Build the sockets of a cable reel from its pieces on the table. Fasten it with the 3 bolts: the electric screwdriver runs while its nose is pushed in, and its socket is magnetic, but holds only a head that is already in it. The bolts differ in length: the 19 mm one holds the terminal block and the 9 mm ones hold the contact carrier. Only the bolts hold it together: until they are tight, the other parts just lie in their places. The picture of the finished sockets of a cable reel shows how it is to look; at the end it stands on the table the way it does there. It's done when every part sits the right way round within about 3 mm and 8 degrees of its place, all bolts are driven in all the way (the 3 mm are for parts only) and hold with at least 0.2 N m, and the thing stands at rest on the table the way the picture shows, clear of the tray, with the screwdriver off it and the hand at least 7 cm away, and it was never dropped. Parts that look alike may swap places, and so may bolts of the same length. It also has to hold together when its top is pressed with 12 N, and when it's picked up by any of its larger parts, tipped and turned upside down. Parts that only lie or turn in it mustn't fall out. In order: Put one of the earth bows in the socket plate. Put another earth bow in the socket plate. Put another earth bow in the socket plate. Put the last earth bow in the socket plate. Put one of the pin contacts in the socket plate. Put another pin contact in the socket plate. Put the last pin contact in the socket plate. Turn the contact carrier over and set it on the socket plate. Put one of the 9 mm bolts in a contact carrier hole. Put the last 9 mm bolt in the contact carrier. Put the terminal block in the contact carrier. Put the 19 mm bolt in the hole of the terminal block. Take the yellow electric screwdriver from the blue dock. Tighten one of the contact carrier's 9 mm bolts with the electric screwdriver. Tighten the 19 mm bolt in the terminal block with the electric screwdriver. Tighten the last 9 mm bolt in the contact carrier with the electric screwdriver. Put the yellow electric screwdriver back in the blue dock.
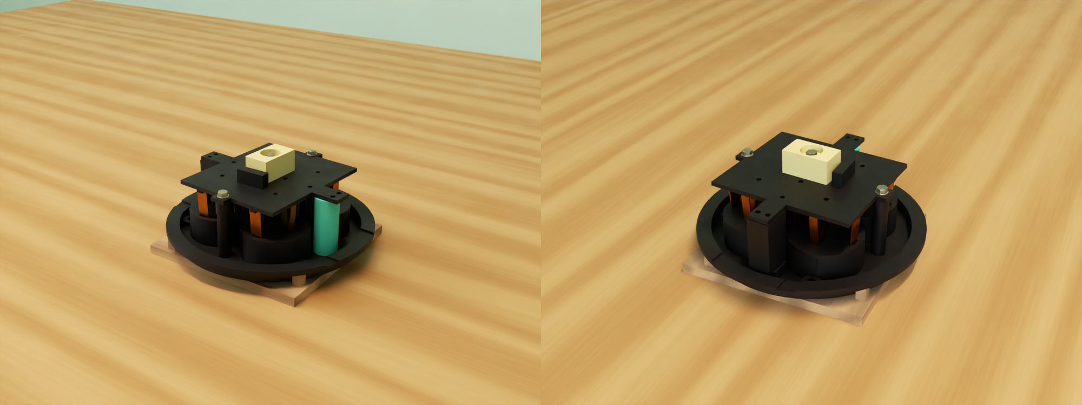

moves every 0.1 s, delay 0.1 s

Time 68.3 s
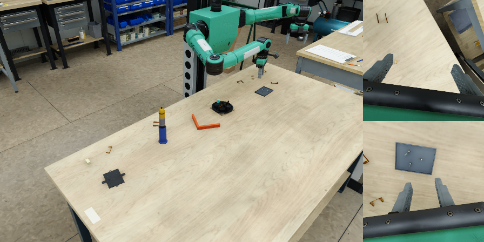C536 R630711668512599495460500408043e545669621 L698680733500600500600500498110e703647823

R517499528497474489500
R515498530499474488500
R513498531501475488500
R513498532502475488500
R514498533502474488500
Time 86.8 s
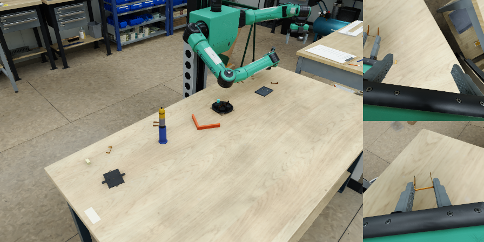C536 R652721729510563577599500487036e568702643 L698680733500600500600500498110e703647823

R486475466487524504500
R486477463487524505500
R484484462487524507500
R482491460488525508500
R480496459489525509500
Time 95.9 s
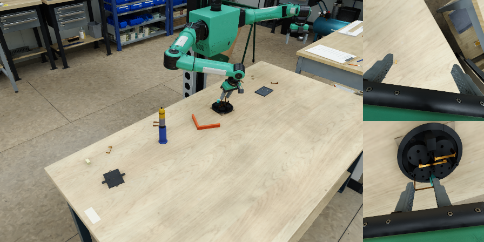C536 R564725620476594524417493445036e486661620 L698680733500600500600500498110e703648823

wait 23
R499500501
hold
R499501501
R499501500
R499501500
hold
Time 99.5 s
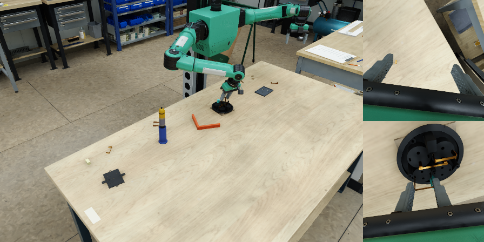C536 R564726620476594525417493445036e486662620 L698680733500600500600500498110e703647823

hold
R500499500
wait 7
R500500501
hold
hold
R500500501500500499500
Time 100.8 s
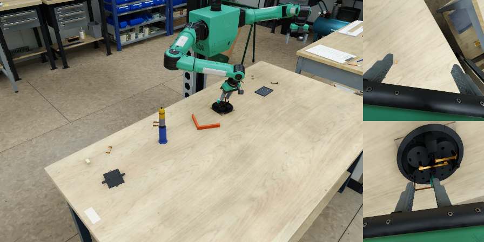C536 R564726620475594524417492445036e486662620 L698680733500600500600500498110e703647823

R500501501501500498500
R500500501502500497500
R499500501502500496500
R499500501502500496500
hold
R499500501
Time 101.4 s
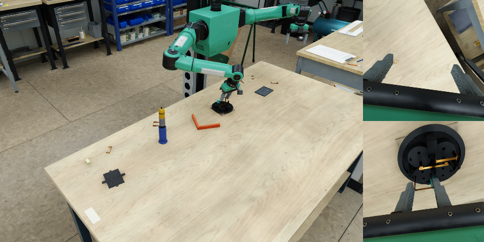C536 R564726620480594527417498445036e484662621 L698680733500600500600500498110e703648823

R498500502500501500500
hold
R498500502500501500500
R499500502500502500500
hold
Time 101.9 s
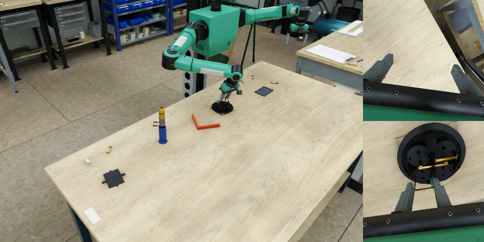C536 R564726620480594527416498446036e483662621 L698680733500600500600500498110e703648823

R499499501500502500500
R498499501500502500500
R499500501
R499500501500501500500
R499500501501501501500
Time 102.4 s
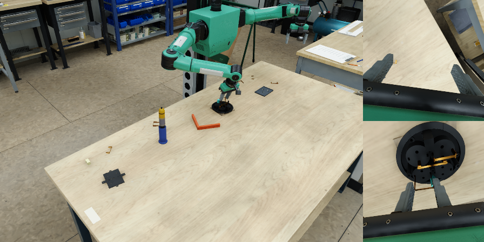C536 R564726620482594528414498449036e483662621 L698680733500600500600500498110e703648823

R499500500503500502500
R500501500504499502500
R501501499505499503500
R501500499505498503500
R501500498506498503500
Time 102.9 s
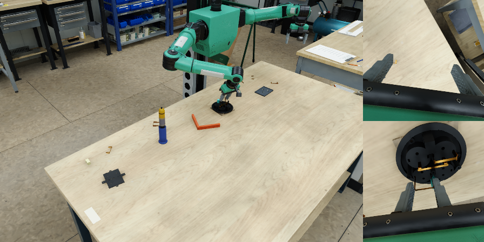C536 R564727620478592533414498448036e485663621 L698680733500600500600500498110e703648823

R501500499505499503500
R500500500
R499500500
R499501500
R500501500
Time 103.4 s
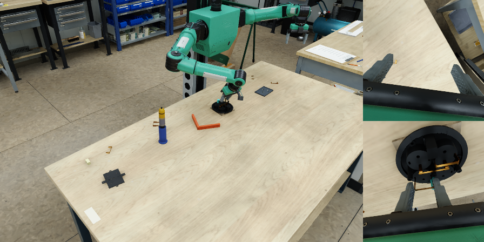C536 R564727619474588539415499447036e489664620 L698680733500600500600500498110e703648823

R500501500
hold
R500501501
R500501501
R500501501
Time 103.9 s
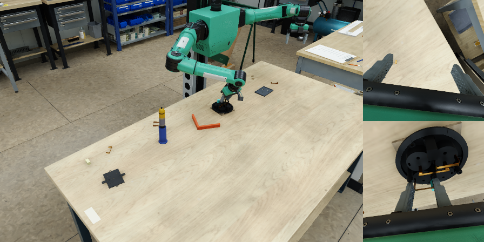C536 R564728619474589539415498447036e489664620 L698680733500600500600500498110e703648823

hold
R499500500
hold
hold
hold
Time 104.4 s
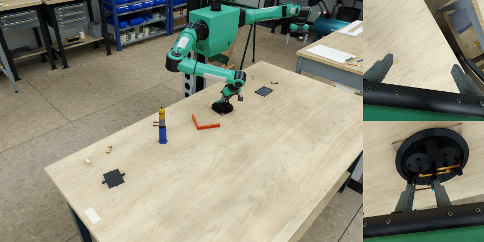C536 R564729619474589539415499447036e489664620 L698680733500600500600500498110e703648823

Re500553508
hold
hold
R497500501500500500515
R499499501500499500507
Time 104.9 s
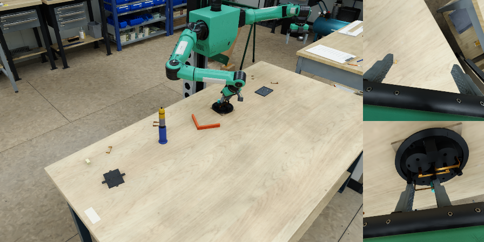C536 R565729619475589539415499447036e488677622 L698680733500600500600500498110e703648823

hold
hold
R500499501
R500497501
R500495501e502493498
R501490500499501500500
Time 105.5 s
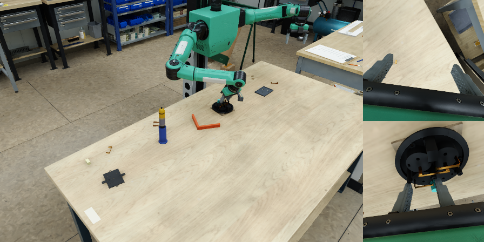C536 R565729619474588539416499446043e488677622 L698680733500600500600500498110e703648823

R502485498497501498500e500488498
R504479496493500495500
R506475492489500492500
R508473489486500490500
R508473488485500490500
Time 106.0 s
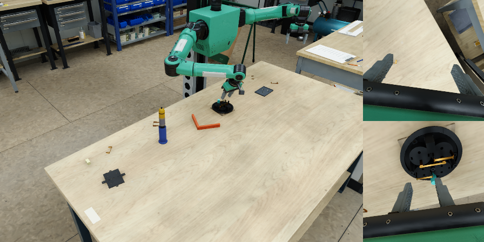C536 R567720617480593530415499447043e486671621 L698680733500600500600500498110e703647823

R506478490487500492500
R503485493491500494500
R502493497
hold
hold
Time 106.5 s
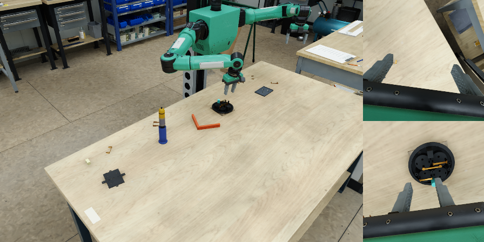C536 R569711612493599512415500447043e482667622 L698680733500600500600500498110e703647823

R499499501
hold
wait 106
R498499498499500500500
R495499495499499499500
R488500488497498498500
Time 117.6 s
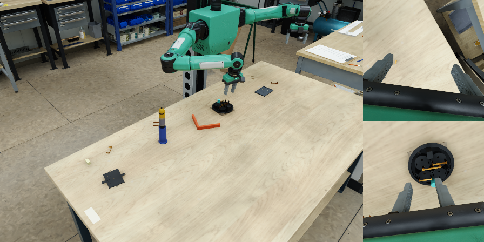C536 R569711612493599511415500447043e482667622 L698680733500600500600500498110e703647823

R480500480496497497500
R474499471495495496500
R471498464494494496500
R473499459493494495500
R477500457493493495500
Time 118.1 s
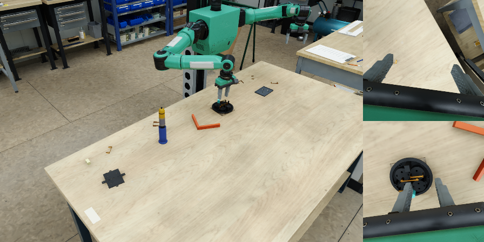C536 R557711597498600503420500440043e472665626 L698680733500600500600500498110e703647823

R483499453493493495500
R490498450493494495500
R494499449493494494500
R496499448493493494500
R496498448493493494500
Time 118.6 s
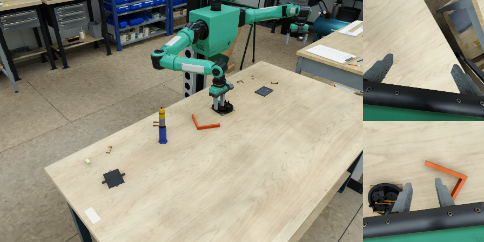C536 R551711571508599492428500431043e468664628 L698680733500600500600500498110e703647823

R497498449494494494500
R497498450494494494500e517501492
R497497451494494493500
R498497450493494493500
R499498449494493493500
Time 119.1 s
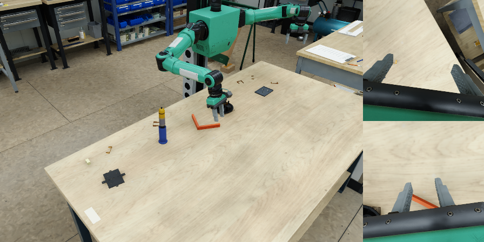C536 R548711544521596484437501422043e476666624 L698680733500600500600500498110e703648823

R498499449494493493500
R496498452494494493500
R491498464494494493500
R487498479494494493500
R481498497495494493500
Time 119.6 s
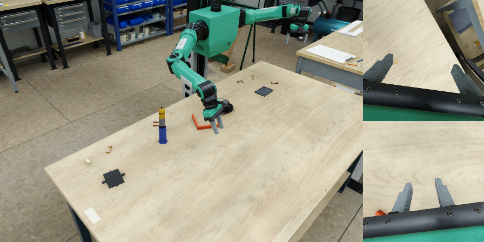C536 R545711520535591479447500415043e492667619 L698680732500600500600500498110e703648823

R475497514495494493500
R470497527495494492500
R468498535496493492504
R468499539497493492500
R469499540497493492500
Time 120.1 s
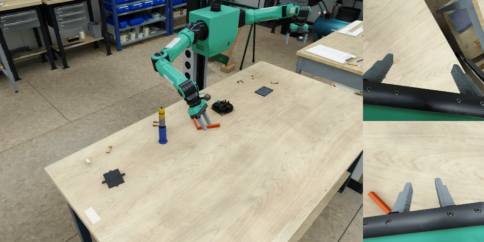C536 R531711530549584476457499410047e469668628 L698680733500600500600500498110e703648823

R468498540497493492497
R468497540498493492500
R467497540498493491500
R468496541498493491500
R467497541498493492500
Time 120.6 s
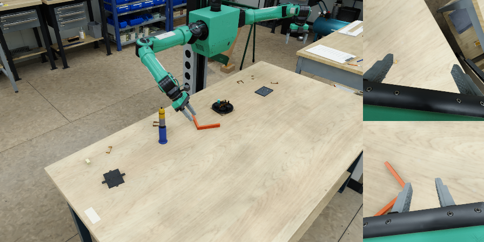C536 R513710550563575478468499405044e444655645 L698680733500600500600500498110e703648823

R468497539498493492500
R468499536499493491500
R467500533499493492500e484491524
R468504526499494493500
R469508519499495493500
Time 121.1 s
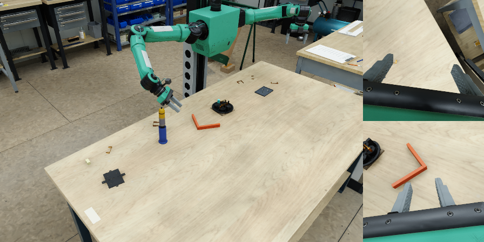C536 R496710569575564484480499402044e433642661 L698680733500600500600500498110e703648823

R471513512500496495500
R473514506500496496500
R474515503500496496500
R472516502500496495500
R472516502499496495500
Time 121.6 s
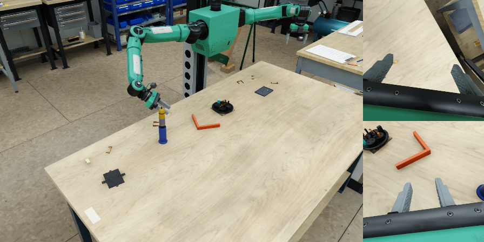C536 R481718573582557490487500401044e431644663 L698680733500600500600500498110e703647823

R472517502499497496500
R473517502500497496500
R473516503500497496500
R477514503500497497500
R480512502500497497500
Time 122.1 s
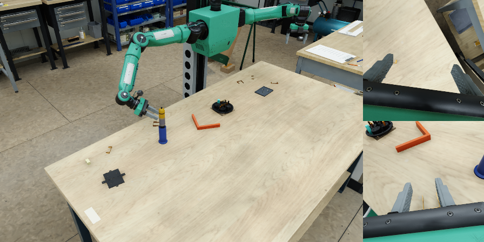C536 R466727574587550494493500400044e435651656 L698680733500600500600500498110e703647823

R486509502499498498500
R492506502499499499500
R496502502
hold
hold
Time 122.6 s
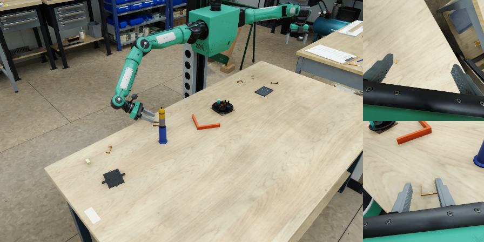C536 R461731574588547496496500400044e439655651 L698680733500600500600500498110e703647823

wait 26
R500499501
R500501500
R500502500
R500503500
R500504500
R501505500
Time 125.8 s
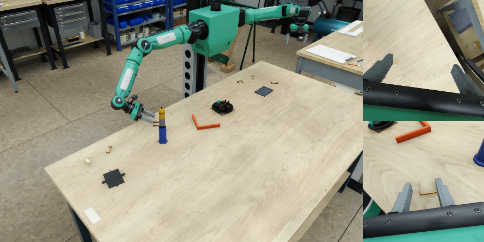C536 R461732574588547496496500400044e440656649 L698680733500600500600500498110e703647823

R501504500
R500504500
R500504500
R500504500
R500504499
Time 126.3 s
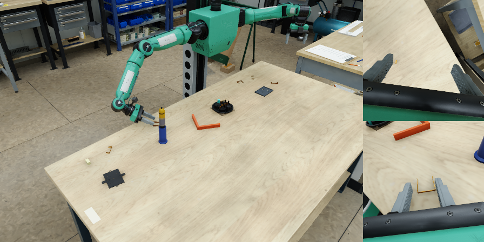C536 R461735573588547496496500400044e442658647 L698680733500600500600500498110e703647823

R501503499
R501503500
R500502501501500500500
R500501501
R500501501
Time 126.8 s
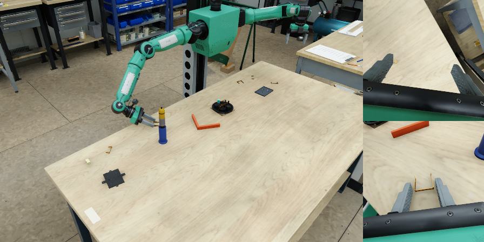C536 R461738572588547497496501400044e444660645 L698680733500600500600500498110e703647823

R500499501
hold
hold
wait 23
R500499501500500500497
hold
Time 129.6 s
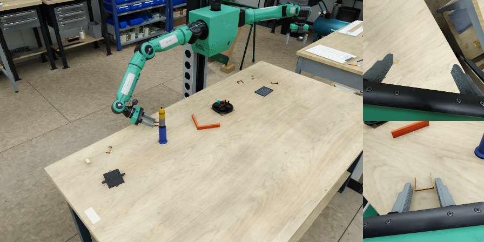C536 R461738572588547497496501400043e445660645 L698680733500600500600500498110e703647823

R499499501
R499499501499500500496
hold
R500499502500500500500
R500498501500500500496
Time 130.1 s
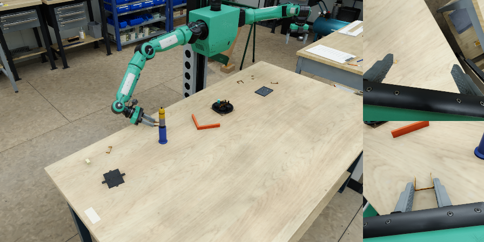C536 R461738572588547497496500400037e445660645 L698680733500600500600500498110e703647823

R500498501500500500497
R500499501500500500490
hold
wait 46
R500498501
R500495501
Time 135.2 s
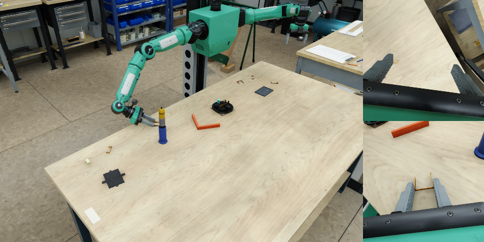C536 R461738572588547497496500400036e445661645 L698680733500600500600500498110e703647823

R501490500
R501481501
R500473502
R500468502
R500467502
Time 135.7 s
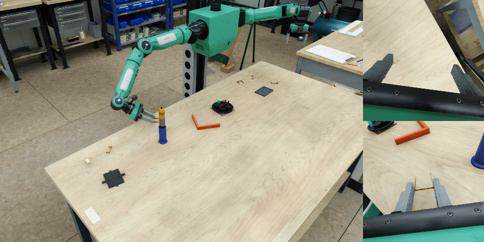C536 R461729572588547497496501400036e441657649 L698680733500600500600500498110e703647823

R500467501
R499468501
R500469501
R500470501
R500475501
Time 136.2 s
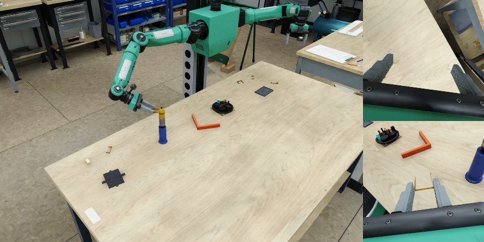C536 R461713572588547497496501400036e435650656 L698680733500600500600500498110e703647823

R500483501
R500491501
hold
hold
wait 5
R500496501 L500497501
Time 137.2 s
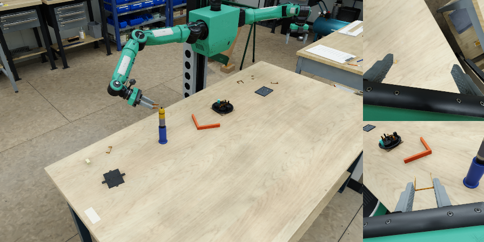C536 R461708572588547497496501400036e434648659 L698680733500600500600500498110e703647823

R500491501 L500492501e500492499
R500485502e500488499 L500486502e500485499
R500480502e501481499 L500480502e500480500
R500475502e501477498 L500476502e501476499
R500471501e501473498 L500471501e501472499
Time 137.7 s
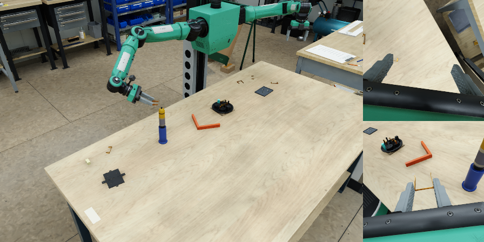C536 R461701572588547497496500400036e433643659 L698673733500600500600500498110e703642823

R500467501e501469498 L500468501e501468499
R500465502e500466498 L500466502e501466499
R500463502e500464499 L500464502e502464499
R500462501e499464498 L500464502e502463499
R500463501e499464498 L500463501e503463499
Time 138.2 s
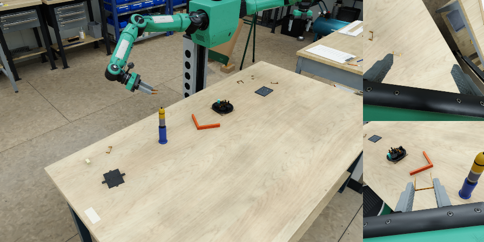C536 R461683572588547496496500400036e434626659 L698655733500600500600500498110e703625823

R500465501e498466498 L500465501e504465499
R500467501e496468498 L500468501e505467499
R500470502e496470498 L500472502e505471499
R500475502e495474498 L500476502e506475499
R500480501e495480498 L500481502e506480499
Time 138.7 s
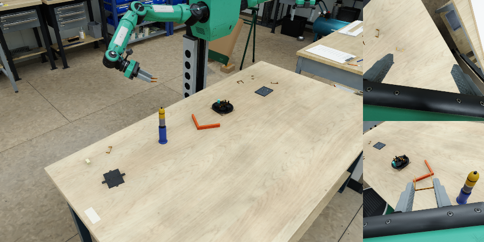C536 R461666572588547496496500400036e435609659 L698638733500600500600500498110e702608823

R500486501e495486497 L500487502e506485499
R500492501e496491498 L500493501e506491499
hold
L500499502
hold
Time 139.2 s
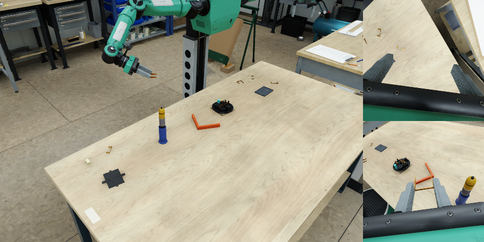C536 R461662572588547497496500400036e434602659 L698634732500600500600500498110e703601823

hold
hold
hold
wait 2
B500505500
B500518500
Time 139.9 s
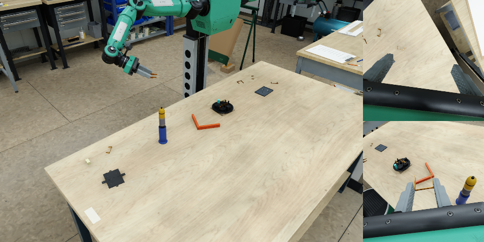C536 R461662572588547497496501400036e434603659 L698634733500600500600500498110e702601823

B501534500
B501546500
B501548500
B501542500
B501528500
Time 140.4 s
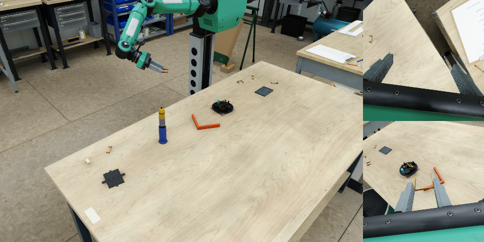C536 R477660587588547497496500400036e447602671 L714634747499600500600501498110e715602836

hold
hold
hold
hold
hold
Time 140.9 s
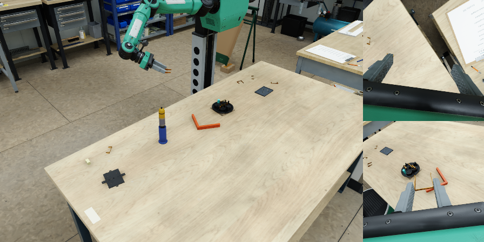C536 R478663588588547497496501400036e452603675 L715633748500600501600500498110e721601839

hold
hold
hold
hold
hold
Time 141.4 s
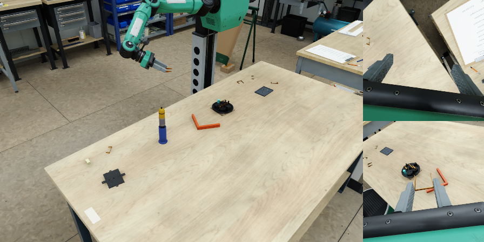C536 R479662588588547497496501400036e452603675 L716634749500600500600500498110e721601839

hold
hold
hold
hold
hold
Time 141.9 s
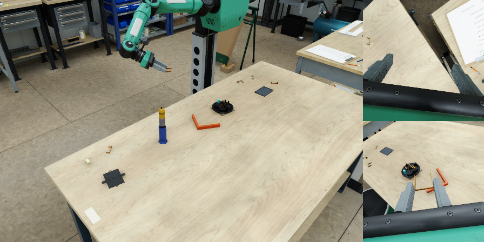C536 R479662589588547497496500400036e452603675 L716634749500600500600500498110e721601839

hold
hold
R503500501500501502500
R506503501500502504500
R512509501500505508500
R518515500501508512500
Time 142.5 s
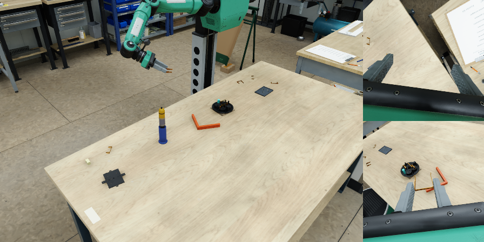C536 R480663588587550496495501400036e452602676 L716634749500600500600500498110e721601839

R524521499502510517500
R529526499503513521500
R532528499504514522500
R532527499505514522500
R532528500507514522500
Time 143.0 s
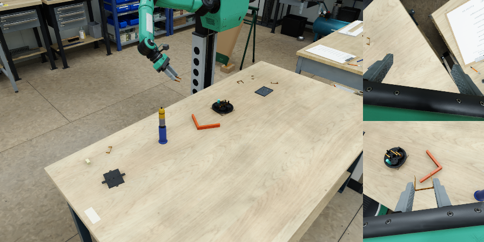C536 R493675587565574484475501403036e452592679 L716634749500600500600500498110e721601839

R533528501508515522500e519492478
R533527501509514521500e518506475
R533524502510514520500
R530523502511513519500e518525471
R527521501510512517500e508551476
